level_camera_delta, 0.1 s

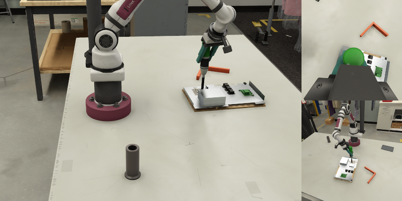R 221 579 1461, -19 86 47, 93 0 37, 33. Camera 1496, 1 47 89, 100 -2 0

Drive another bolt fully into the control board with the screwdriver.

R500495500500500500490
